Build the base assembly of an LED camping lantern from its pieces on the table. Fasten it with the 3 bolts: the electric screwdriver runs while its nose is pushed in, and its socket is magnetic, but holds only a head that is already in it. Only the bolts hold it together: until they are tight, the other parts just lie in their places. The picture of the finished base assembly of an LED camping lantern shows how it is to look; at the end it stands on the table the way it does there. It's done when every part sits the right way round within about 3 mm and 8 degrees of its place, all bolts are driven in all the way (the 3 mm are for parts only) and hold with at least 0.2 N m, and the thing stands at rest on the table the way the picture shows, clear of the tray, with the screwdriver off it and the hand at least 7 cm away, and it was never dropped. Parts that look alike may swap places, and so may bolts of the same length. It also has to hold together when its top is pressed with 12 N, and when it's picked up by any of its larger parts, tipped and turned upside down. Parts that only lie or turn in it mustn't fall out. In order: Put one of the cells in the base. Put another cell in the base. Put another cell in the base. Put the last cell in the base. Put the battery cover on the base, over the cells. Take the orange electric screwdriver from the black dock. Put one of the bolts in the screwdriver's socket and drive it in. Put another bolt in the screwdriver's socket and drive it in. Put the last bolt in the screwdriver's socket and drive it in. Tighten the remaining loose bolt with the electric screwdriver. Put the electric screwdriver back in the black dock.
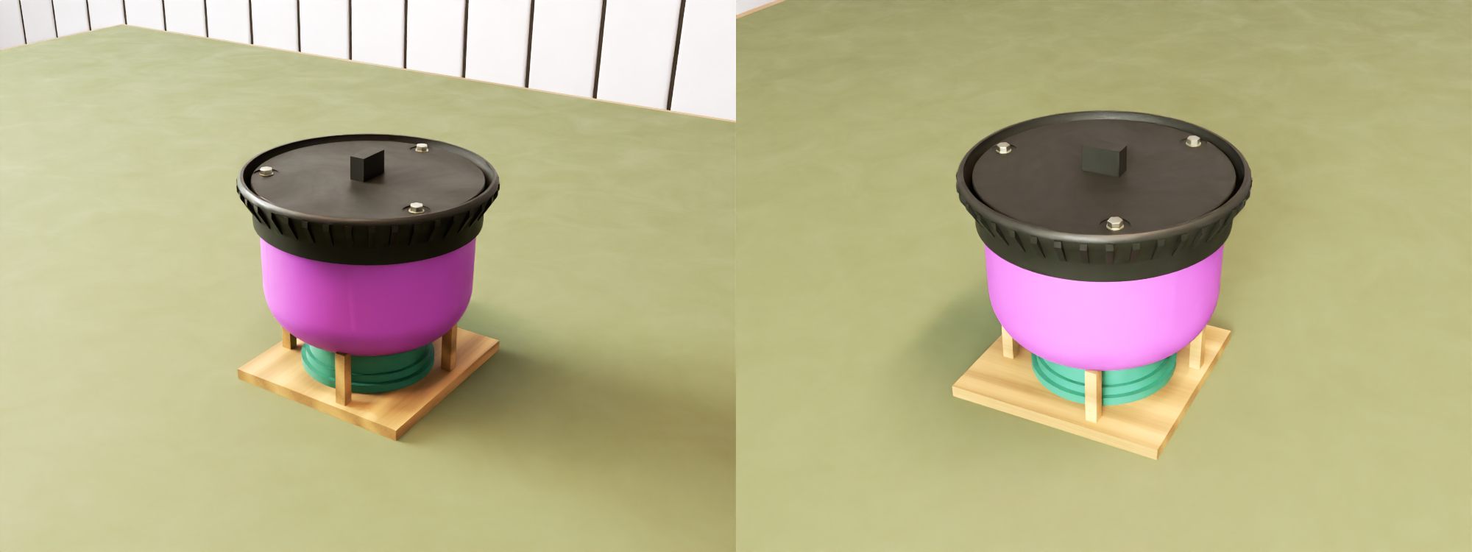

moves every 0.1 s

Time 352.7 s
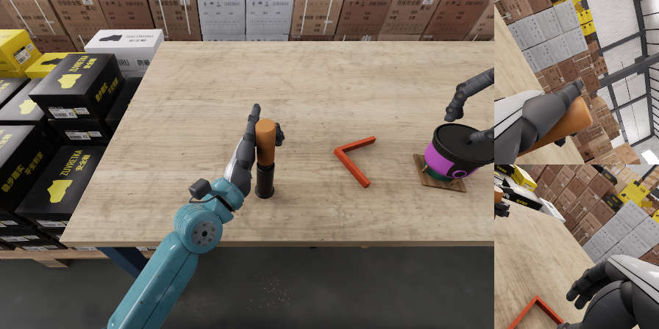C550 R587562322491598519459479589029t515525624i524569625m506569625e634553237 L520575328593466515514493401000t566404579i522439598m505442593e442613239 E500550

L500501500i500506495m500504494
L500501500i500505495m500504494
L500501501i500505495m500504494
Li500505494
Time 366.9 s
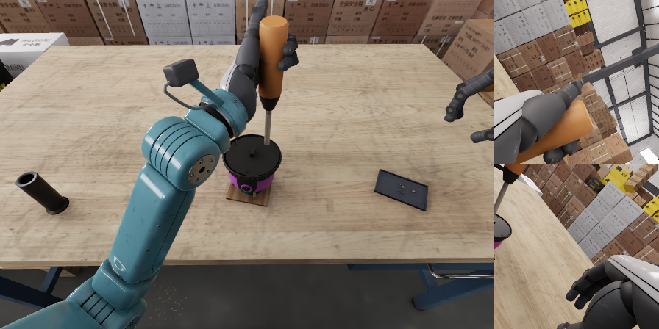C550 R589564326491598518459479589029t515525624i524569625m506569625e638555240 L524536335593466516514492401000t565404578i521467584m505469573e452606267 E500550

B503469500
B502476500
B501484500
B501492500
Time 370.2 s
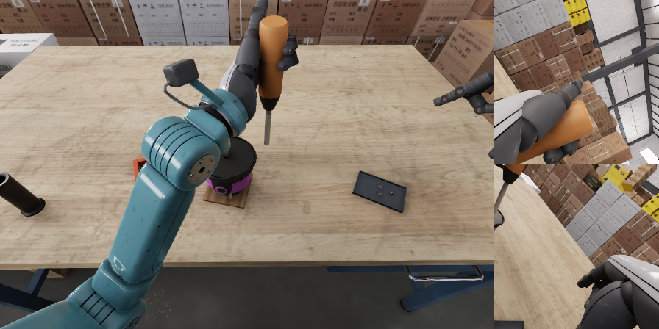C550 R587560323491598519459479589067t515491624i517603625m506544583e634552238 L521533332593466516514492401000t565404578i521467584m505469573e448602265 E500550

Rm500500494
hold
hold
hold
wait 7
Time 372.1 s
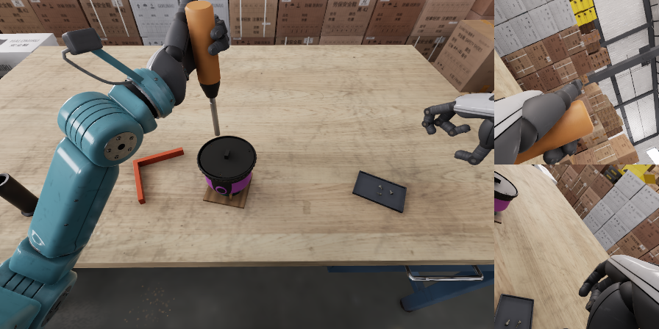C550 R593582332495599509450490586029t516515609i516575608m506543575e632557243 L495530340593468518515487402000t565404578i521467584m505469573e421596271 E500550

R511542517496495497500t501511496i501491499 L453496514498500501500
R510541517496496496500t501510499i501489500 L459497513498500501500
R509539515496496497500t501509499i501489500 L466497510498500501500
R508534511496496497500i501495500 L475499508
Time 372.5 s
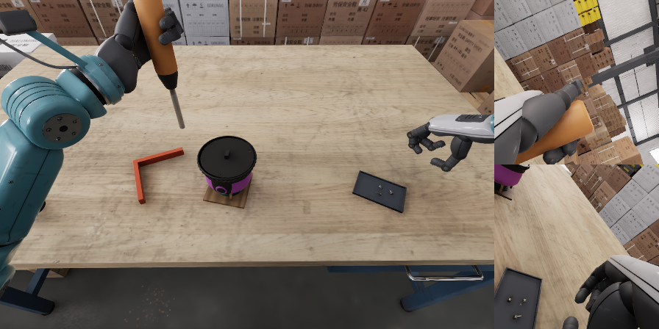C550 R597599339498600502445497583010t517528606i518562608m506543574e627566250 L479530345593469519515484402000t565404578i521467584m505469573e403588269 E500550

R506528508497497498500t501505500i501496500 L483499506499500501500e479486497
R503520505t500506500 L491499503
R501514502500500499500t500498499i501495498m500500499
R500508500500500499500t500505497i501489495m500500497
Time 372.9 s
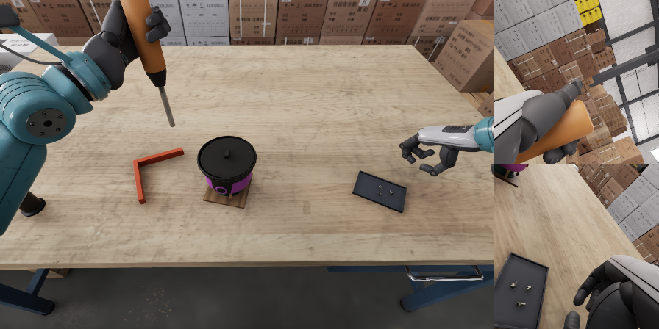C550 R598607340500600500443500582004t518531606i519558607m506543574e624570252 L476530346593469519514484402000t565404578i521467584m505469573e398585268 E500550

Rt501511493i502485491m500500497
R500500500t501513494m500500497
Rt501507497i500497498m500500497
Rt500496504i498510505m500500503
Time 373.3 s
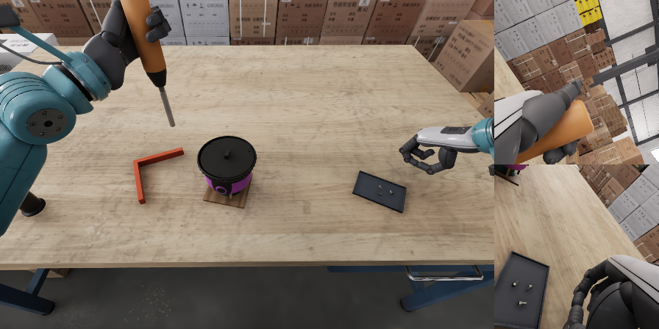C550 R598608341500600500443500582000t518539603i520551603m506543570e624570252 L476530346593469519515484402000t565404578i521467584m505469573e398585268 E500550

hold
Ri498507504m500500502
Rm500500501
hold
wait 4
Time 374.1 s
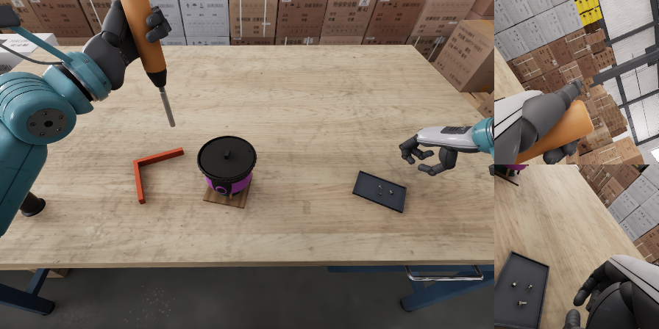C550 R598607341500600500443500582001t518535606i518559608m506543574e624570252 L476530346593469519515484402000t565404578i521467584m505469573e398585268 E500550

hold
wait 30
R498501500497497500500
R496503499494492500500
R493505499491487501500
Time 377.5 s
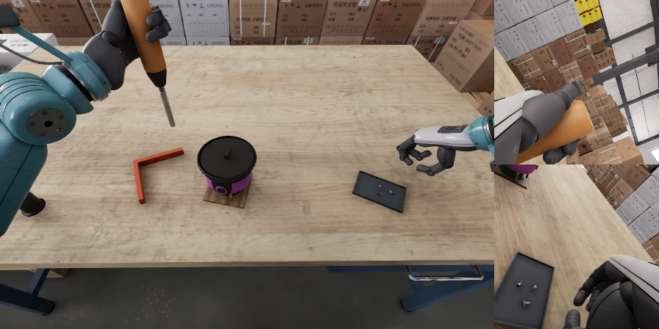C550 R597608340500600494437505577001t518535606i518559608m506543574e623570255 L476530346593469519515484402000t565404578i521467584m505469573e398585268 E500550

R492506498490484501500
R492505498491483502500
R493505497492483503500
R494506497493482503500
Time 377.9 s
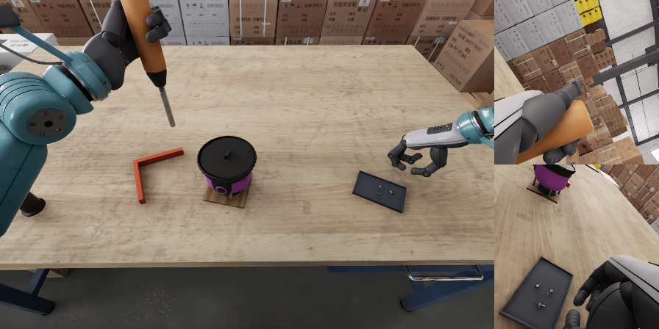C550 R594611339500598482419511558001t518535606i518559608m506543574e618570265 L476530346593469519515484402000t565404578i521467584m505469573e398585268 E500550

R494507498494482503500
R494507498495482504500
R494508498496482505500
R495509498496482506500
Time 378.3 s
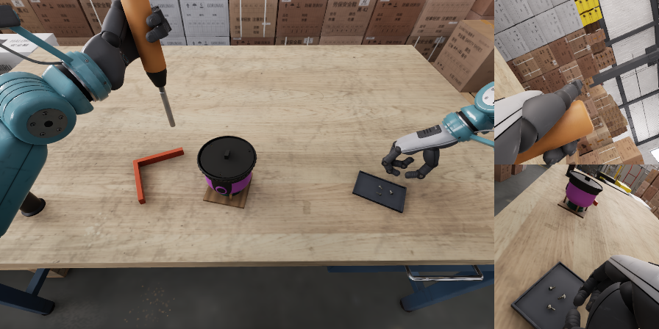C550 R592614338500597476408509537001t518535606i518559608m506543574e611570273 L476530346593469519515484402000t565404578i521467584m505469573e398585268 E500550

R497509499497483506500
R498510499499487505500
R498512499500493502500
R499511499
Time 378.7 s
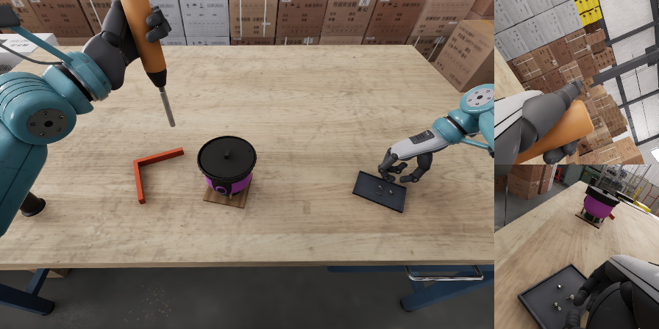C550 R590618337497596473402503519001t518535606i518559608m506543574e605569280 L476530346593469519515484402000t565404578i521467584m505469573e398585268 E500550

hold
hold
hold
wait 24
R500501498500501500500
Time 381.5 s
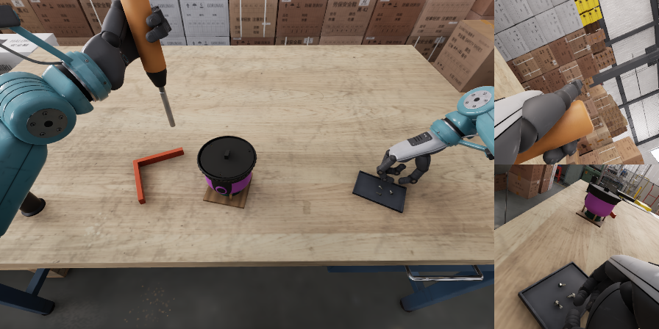C550 R590619337498596473402503519001t518535606i518559608m506543574e605569280 L476530346593469519515484402000t565404578i521467584m505469573e398585268 E500550

R499502497500502501500
R498502497500502501500
R498502497500502500500
R498503496500503500500
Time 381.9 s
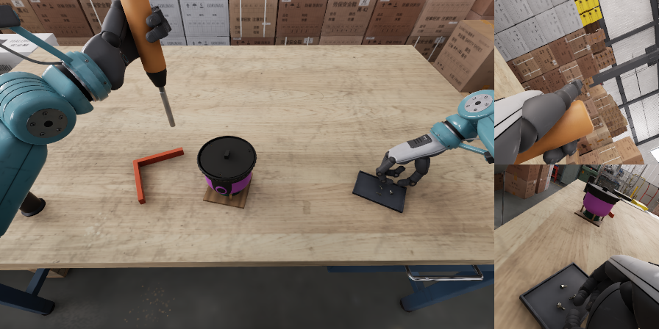C550 R590620336497596473402503522001t518535606i518559608m506543574e606571278 L476530346593469519515484402000t565404578i521467584m505469573e398585268 E500550

R498502496500503500500
R499502497500503500500
R499502497500502500500
R498503497500502500500
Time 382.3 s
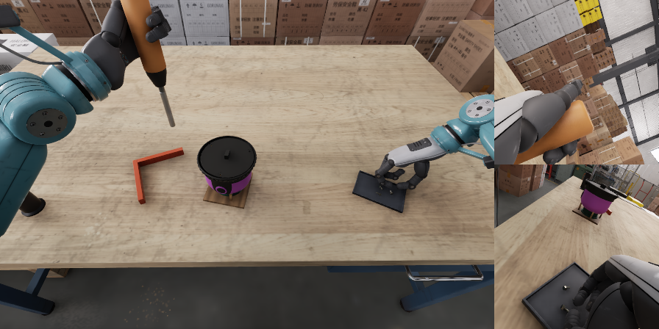C550 R589621335496596473403503525001t518535606i518559608m506543574e608572275 L476530346593469519515484402000t565404578i521467584m505469573e398585268 E500550

R498504497500502500500
R499504498
R500504498500501500500
R500504498500501500500
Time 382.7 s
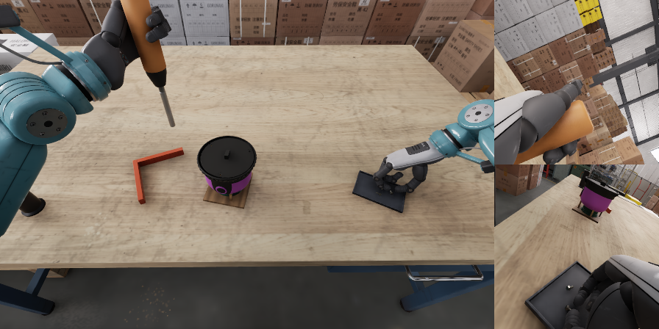C550 R588623334495596473404503527001t518535606i518559608m506543574e608574273 L476530346593469519515484402000t565404578i521467584m505469573e398585268 E500550

R500505499
R500505500
R500500500
hold
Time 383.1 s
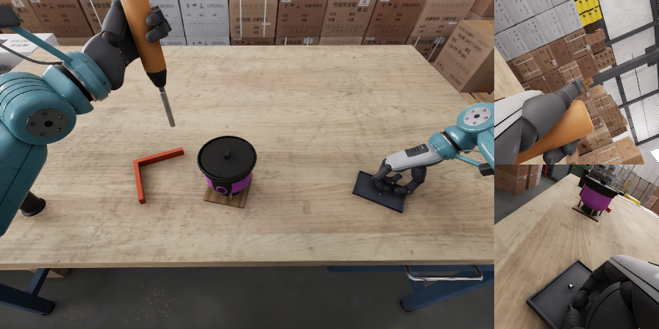C550 R589624333495596473404503528001t518535606i518558607m506543574e609574273 L476530346593469519514484402000t565404578i521467584m505469573e398585268 E500550

Ri500502500
Ri500501500
hold
hold
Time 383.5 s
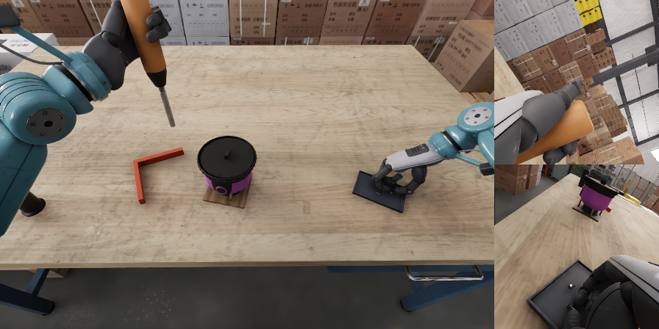C550 R588624333495596473404503528002t518534606i518559607m506543574e609574273 L476530346593469519515484402000t565404578i521467584m505469573e398585268 E500550

hold
hold
hold
hold
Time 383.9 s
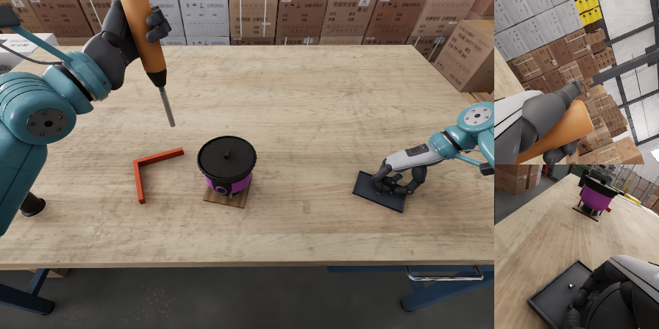C550 R588624333495596473404503528002t518534606i518559608m506543574e608574273 L476530346593469519515484402000t565404578i521467584m505469573e398585268 E500550

hold
hold
R500501500i499501501
R500502500
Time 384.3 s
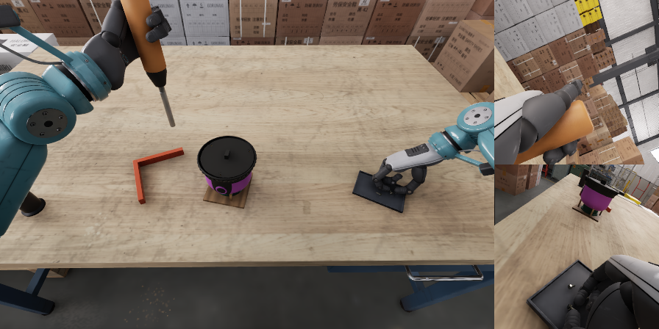C550 R588624333495596473404503528002t518534606i518559608m506543574e608574273 L476530346593469519515484402000t565404578i521467584m505469573e398585268 E500550

R500503500
hold
hold
Rt500503500i500497501
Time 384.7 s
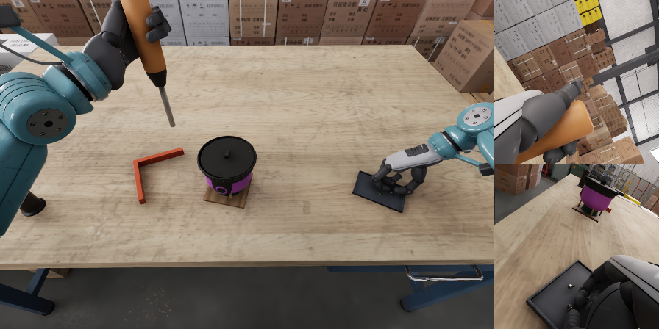C550 R588624334495596473404503528001t518534606i518559607m506543574e608574273 L476530346593469519515484402000t565404578i521467584m505469573e398585268 E500550

R500502500499501500500t499505500i500496501
Rt500504500i501496501
Ri501496500
Rt500501500i500496500
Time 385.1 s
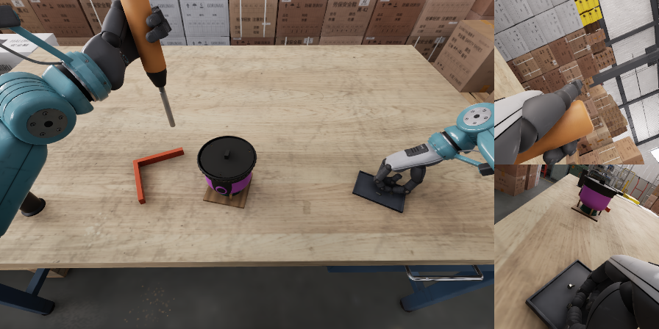C550 R588624334494596473404503529000t518539606i520553607m506543574e608574273 L476530346593469519515484402000t565404578i521467584m505469573e398585268 E500550

Rt500503500
Rt500499500i499500500
Rt500501499i500499499m500501499
Rm500500497
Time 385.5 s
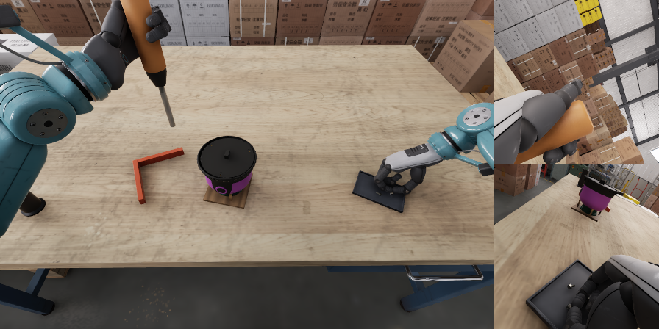C550 R588624334494596473404503529000t518539606i519552607m506543573e608574273 L476530346593469519515484402000t565404578i521467584m505469573e398585268 E500550

Rt500502499i500498499m500500497
Rm500500497
Rm500500497
hold
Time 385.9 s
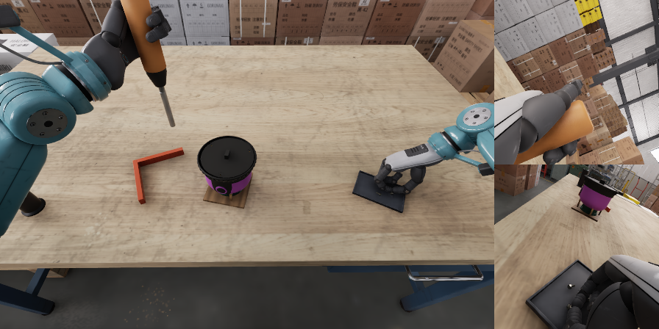C550 R588624334494596473404503529000t518539606i519552607m506543569e608574273 L476530346593469519515484402000t565404578i521467584m505469573e398585268 E500550

R500500499
R500498499
R501496500
R501494500
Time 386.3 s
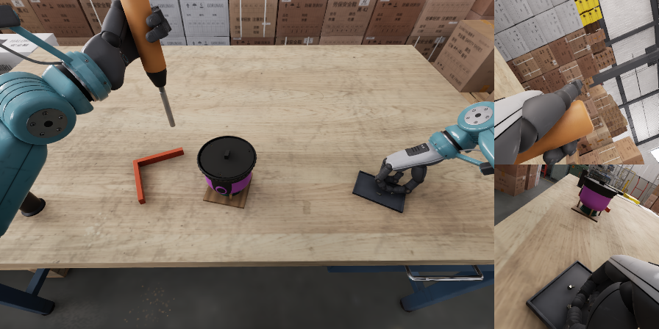C550 R588623333495596472404503529000t518539606i519552607m506543569e608574273 L476530346593469519515484402000t565404578i521467584m505469573e398585268 E500550

R500492499
R500491499
R501492499
R502493499
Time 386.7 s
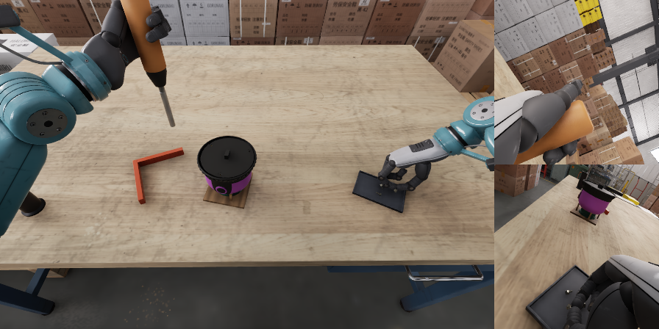C550 R589620333495596473404503529000t518539606i519552607m506543569e610573272 L476530346593469519515484402000t565404578i521467584m505469573e398585268 E500550

R502495498
R501496498
hold
hold
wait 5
